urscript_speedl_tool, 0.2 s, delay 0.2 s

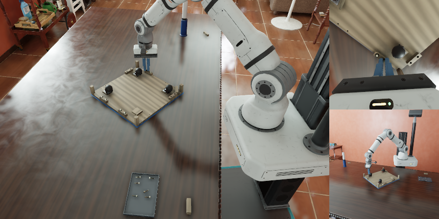R -90 738 1099, 0 100 0, -100 0 -5, 6. Base. Camera 776, 0 68 73, 100 0 0

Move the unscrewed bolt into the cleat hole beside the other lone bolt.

speedl(in_tool([0.000, 0.000, 0.000, 0.00, 0.00, 0.00]), a=5)
rq_move(225)
set_base([0.000, 0.000, 0.00])
